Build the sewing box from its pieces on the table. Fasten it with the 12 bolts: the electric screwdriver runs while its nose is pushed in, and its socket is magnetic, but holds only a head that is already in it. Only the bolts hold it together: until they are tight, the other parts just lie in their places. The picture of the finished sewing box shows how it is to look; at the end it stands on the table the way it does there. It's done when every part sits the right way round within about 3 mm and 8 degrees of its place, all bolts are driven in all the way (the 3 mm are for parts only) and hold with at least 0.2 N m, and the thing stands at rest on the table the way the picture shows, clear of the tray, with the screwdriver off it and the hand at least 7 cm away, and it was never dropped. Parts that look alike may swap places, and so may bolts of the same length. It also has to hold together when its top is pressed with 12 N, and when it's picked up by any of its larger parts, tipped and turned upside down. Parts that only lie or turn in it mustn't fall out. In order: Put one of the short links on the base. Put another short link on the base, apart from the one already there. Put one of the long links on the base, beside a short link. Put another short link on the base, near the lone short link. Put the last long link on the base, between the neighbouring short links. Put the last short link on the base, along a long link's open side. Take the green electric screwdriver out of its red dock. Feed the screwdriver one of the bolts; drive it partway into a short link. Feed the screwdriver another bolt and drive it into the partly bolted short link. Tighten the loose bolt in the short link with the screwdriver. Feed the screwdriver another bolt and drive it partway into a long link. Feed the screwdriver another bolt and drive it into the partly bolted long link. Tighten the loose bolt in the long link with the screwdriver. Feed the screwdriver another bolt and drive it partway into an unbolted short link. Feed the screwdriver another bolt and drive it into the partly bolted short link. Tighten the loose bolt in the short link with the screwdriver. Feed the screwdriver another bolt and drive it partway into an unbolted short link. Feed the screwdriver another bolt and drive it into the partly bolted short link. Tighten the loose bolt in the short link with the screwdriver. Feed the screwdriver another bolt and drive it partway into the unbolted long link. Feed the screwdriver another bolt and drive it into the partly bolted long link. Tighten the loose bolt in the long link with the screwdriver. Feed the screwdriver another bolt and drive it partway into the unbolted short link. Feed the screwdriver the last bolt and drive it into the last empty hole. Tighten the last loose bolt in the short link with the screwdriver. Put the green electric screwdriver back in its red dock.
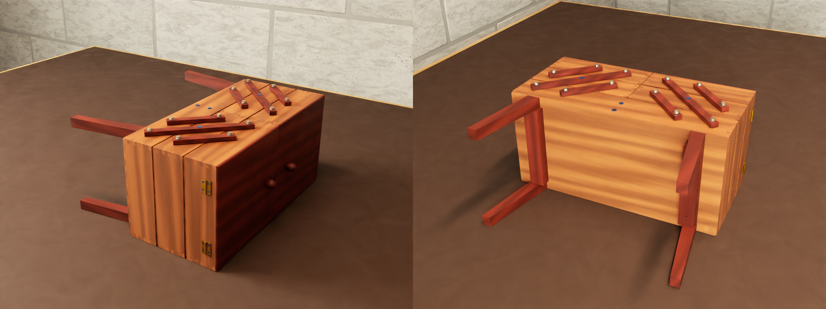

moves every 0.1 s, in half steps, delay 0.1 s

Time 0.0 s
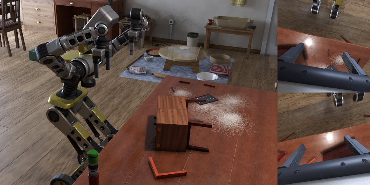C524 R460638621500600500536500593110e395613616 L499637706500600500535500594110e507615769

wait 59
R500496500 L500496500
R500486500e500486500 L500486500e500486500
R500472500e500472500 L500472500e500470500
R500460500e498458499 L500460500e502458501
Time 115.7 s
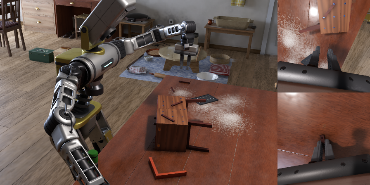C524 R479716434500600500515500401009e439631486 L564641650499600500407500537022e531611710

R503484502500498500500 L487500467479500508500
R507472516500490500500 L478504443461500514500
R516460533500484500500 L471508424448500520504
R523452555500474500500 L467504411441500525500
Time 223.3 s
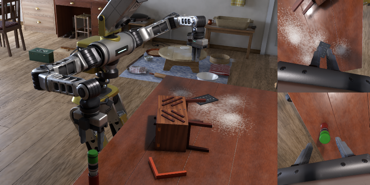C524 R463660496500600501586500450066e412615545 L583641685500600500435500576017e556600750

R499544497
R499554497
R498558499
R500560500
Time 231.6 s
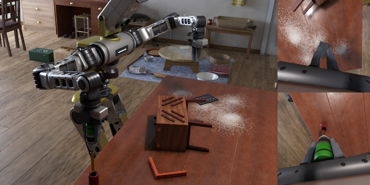C524 R464652495500600501587500450037e413614544 L583641685500600500434500575017e556600750

L512530523500478500500
L520548537500464500500
L525564548500450500495
L529580552500444500500
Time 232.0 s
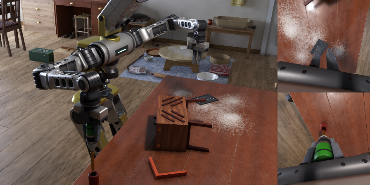C524 R464652495500600501587500450037e413614544 L587651692500600500417500556017e554606755

L532586552500442500500
L532584552500442500505
R502498504 L530580551499444497500
R507498511 L530580551499444497500
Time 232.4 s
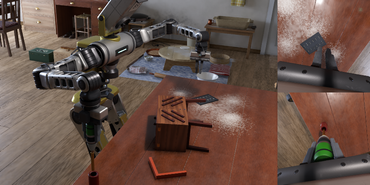C524 R464652496500600501587500450037e413614544 L594669703500600500401500516012e550612761

R519498530 L532580552500444500500
R540498554 L534580553500442500500e497510505
R553498571 L535578551500444500500
R558498579 L531574549500448500500
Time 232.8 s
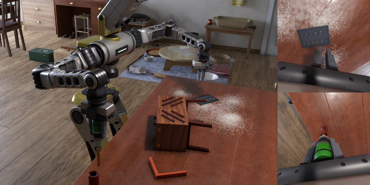C524 R471652506500600500587500450037e413613544 L601687714499600500404499473012e549615762

R559498581 L525564540501456498500
R559496581500500500500 L518544529499468497500
R558498583 L510524518499482497500
R558496586 L505508508
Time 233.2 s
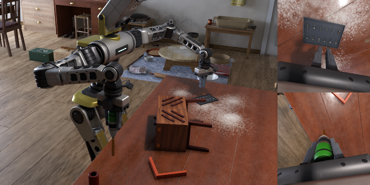C524 R484652523500600500587500450037e416612543 L605697721500600500413500450012e550617761

R560494587e537474492 L502502501500498500500
R562496588 L500500500e501498498
R563494586500500500500
R561492585
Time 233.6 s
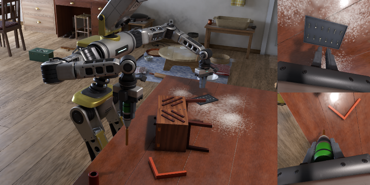C524 R497651542500600500587500450037e425605541 L605697721500600500414500449012e550617761

R558484579
R553466576
R549448571
R547436565
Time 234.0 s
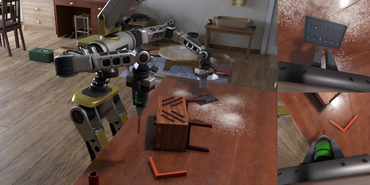C524 R508645559500600500587500450037e439598541 L605697721500600500414500449012e550617761

R548442564e562452521
R553464567500500500500 Le500500500
R559484573
R564496580
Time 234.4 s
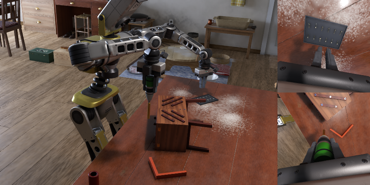C524 R520636574499600500587500450037e454588546 L605697721500600500414500449012e550617761

R564502585
R559500584
R554500581
R554500581e570486551
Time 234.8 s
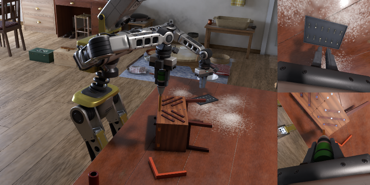C524 R532637592499600500587500450037e471584554 L605697721500600500414500449012e550617761

R556500582 Le500500500
R556496582
R556496582
R554502581
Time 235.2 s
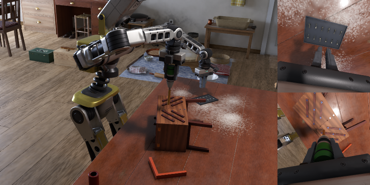C524 R544637610499600500587500450037e487581567 L605697721500600500414500449012e550617761

R549502571
R536500549
R522498525
hold
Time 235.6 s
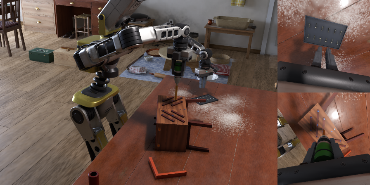C524 R552638621500600500587500450037e496582577 L605697721500600500414500449012e550617761

R502498501
hold
hold
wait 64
L504504498
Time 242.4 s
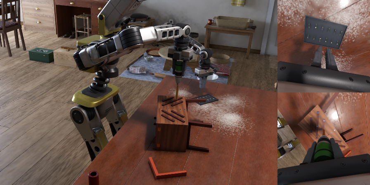C524 R553638621500600500587500450037e496582577 L605697721500600500414500449012e550617761

L510512492500502500500
L520526482500504500500
L531542475500506500500
L533544476
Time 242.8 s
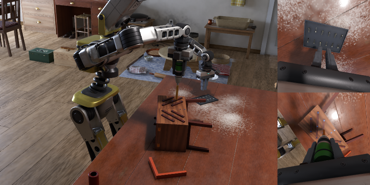C524 R553638621500600500587500450037e496582577 L609703718500600500412500452012e555618755

L526532480500504500500
L514516488
L506506494
hold
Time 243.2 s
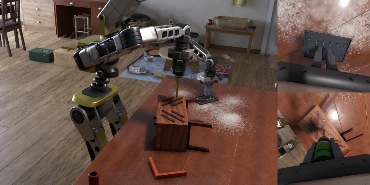C524 R553638621500600500587500450037e496582577 L613707715500600500412500453012e559620750

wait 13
L500502500
L500506500
L502512501500498500500
L502522501
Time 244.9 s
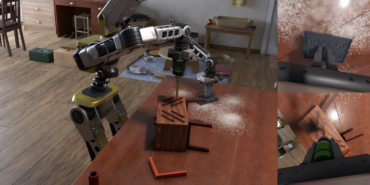C524 R553638621500600500587500450037e496582577 L613708715500600500412500453012e559621750

L502530501500498500500
L502528501500498500500
L502520501
L500512500
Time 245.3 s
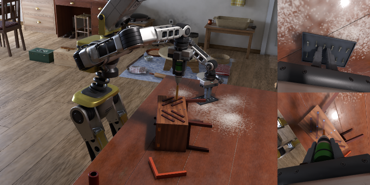C524 R553638621500600500587500450037e496582577 L613714715500600500412500452012e560623748

L500508500
hold
hold
hold
